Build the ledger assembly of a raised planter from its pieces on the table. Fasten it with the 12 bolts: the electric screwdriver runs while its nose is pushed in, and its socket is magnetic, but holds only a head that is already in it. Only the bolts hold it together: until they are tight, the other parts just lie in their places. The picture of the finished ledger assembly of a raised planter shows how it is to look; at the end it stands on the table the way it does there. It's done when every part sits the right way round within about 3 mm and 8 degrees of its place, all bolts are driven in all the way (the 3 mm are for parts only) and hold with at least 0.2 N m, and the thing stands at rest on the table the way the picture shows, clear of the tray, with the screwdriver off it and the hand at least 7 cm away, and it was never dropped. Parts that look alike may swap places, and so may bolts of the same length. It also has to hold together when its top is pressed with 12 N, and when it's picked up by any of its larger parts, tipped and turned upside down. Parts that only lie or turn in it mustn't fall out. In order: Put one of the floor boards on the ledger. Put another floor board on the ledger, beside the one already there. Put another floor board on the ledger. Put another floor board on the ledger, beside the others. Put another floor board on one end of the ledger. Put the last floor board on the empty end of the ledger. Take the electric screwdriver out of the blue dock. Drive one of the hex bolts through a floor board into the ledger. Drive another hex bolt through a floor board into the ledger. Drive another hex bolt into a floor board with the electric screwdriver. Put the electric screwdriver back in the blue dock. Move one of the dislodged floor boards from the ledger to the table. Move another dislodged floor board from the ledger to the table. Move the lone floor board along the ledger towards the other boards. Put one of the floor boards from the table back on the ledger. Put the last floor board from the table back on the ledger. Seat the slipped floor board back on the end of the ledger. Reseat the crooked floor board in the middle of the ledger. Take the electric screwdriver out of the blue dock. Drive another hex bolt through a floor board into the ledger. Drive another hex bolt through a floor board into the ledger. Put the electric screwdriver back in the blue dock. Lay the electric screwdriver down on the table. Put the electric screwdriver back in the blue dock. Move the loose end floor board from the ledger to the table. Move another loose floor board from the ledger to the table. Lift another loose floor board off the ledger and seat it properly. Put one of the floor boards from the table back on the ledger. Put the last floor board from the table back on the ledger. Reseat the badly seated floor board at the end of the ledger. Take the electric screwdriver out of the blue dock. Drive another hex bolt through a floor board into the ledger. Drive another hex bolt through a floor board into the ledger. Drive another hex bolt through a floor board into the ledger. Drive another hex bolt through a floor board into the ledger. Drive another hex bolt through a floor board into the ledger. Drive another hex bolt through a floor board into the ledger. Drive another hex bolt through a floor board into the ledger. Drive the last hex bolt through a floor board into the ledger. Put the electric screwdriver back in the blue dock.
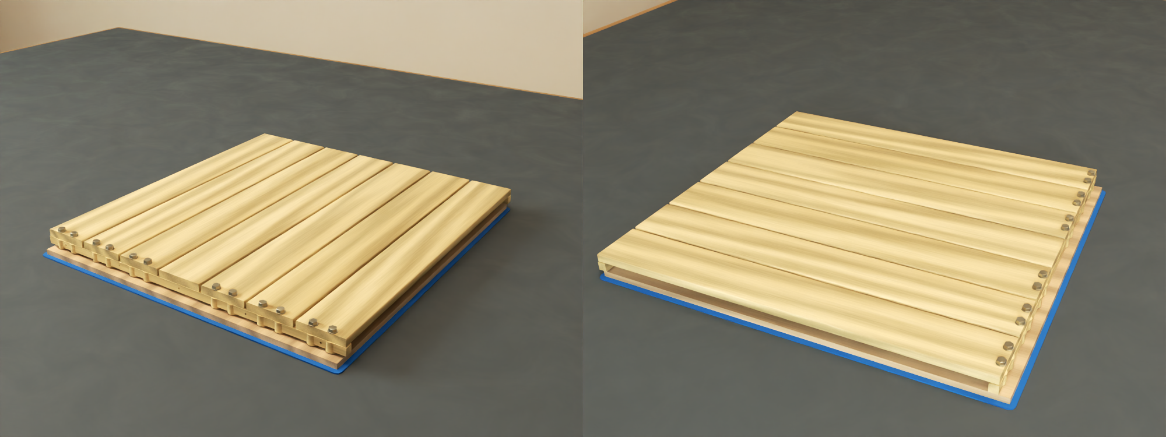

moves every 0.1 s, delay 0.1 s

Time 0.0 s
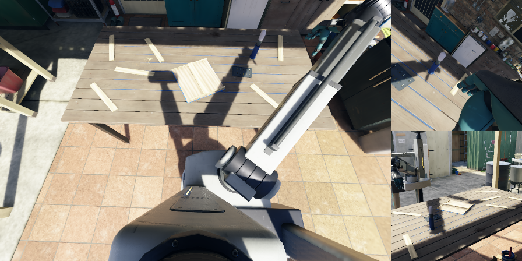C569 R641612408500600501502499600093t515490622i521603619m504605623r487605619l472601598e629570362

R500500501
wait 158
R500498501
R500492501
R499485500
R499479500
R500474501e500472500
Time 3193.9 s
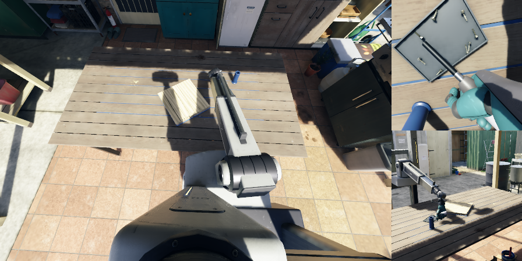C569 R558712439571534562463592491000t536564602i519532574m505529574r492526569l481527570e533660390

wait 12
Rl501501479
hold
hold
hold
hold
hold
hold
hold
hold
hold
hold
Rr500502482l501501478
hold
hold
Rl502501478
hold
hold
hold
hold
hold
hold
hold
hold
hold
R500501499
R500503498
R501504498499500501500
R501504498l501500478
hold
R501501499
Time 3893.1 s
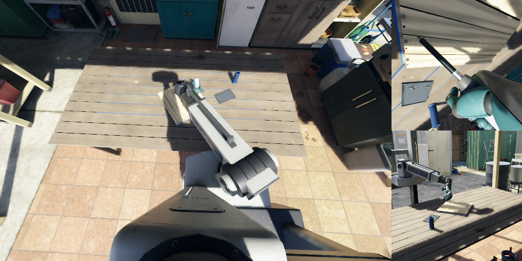C569 R513686397594521527467569564000t535565601i518532574m505529574r492526568l481528568e488647349

R467495462510506506500t499502500
R468497462510505506500
R471499462510505507500
R475500464510506507500
R479501466509506506500
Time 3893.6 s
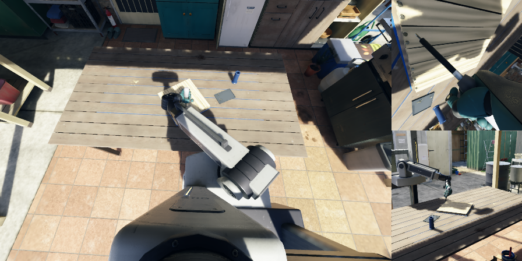C569 R495685374594527522467549580000t535565603i518532574m505529574r492526568l481528568e476646328

R484503470508505505500t499502498
R489505475508505505500l501500480
R493505481506504504500
R496504487504503503500t499502499
R499503494
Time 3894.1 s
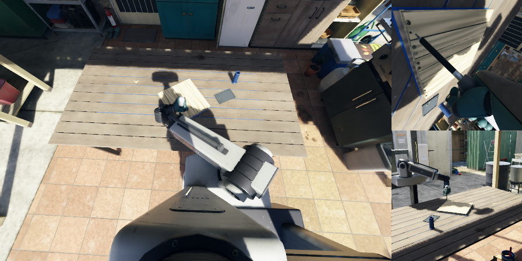C569 R490687363593531520469537587000t535565602i518532574m505529574r492526568l480527568e472649316

R500501499
hold
Rl502501480
R501499501500500501500r499501488
hold
hold
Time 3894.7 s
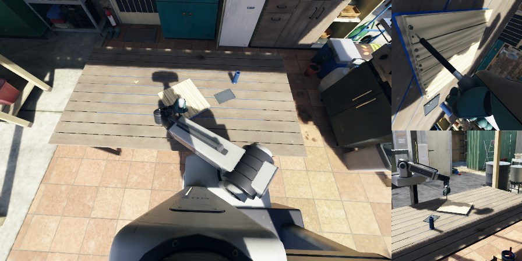C569 R490688363593531519469537588000t535565602i518532574m505529574r491526568l481528568e471649316

hold
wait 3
Rt499503498
R501501501
R501502500499501501500r500501489
R502502500
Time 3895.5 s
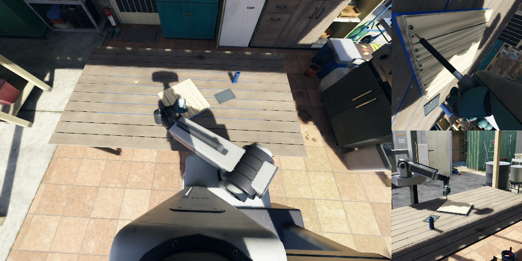C569 R490688363593531519470537588000t535566601i518532574m505529574r491526568l481528568e471650316

R502502501
R501501501500500501500
R500500502
R500500502t498502499
hold
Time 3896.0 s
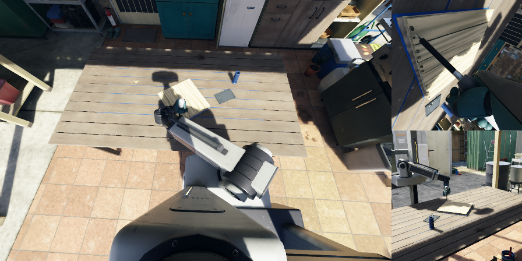C569 R490689363593532519470537588000t535566601i518532574m505529574r492526568l481528568e471650317

hold
R501500501t499502499
R501501501
R501501501
R501501502
hold
R501501501
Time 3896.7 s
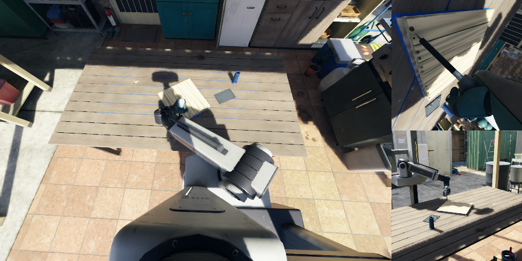C569 R490690363593532518470537588000t535565602i518532574m505529574r492526568l481528568e471651317

R501501501
R501500501
hold
hold
hold
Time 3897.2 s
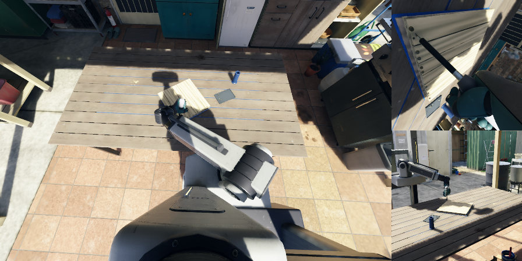C569 R490690363593533518470537588000t535565602i518532574m505529574r492526568l481528568e471651317

hold
hold
Rl501500480
R500499501
R500498501t499502500
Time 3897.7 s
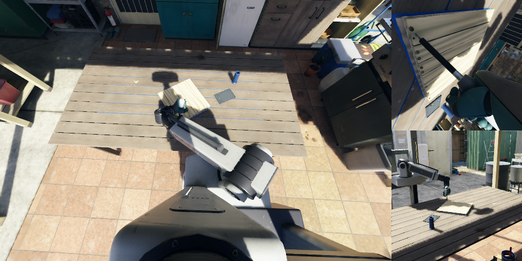C569 R490690363593532518470537588000t535565602i518532574m505529574r492526568l480527568e471650317

R501498501
Rl502501480
hold
Rt499502498
hold
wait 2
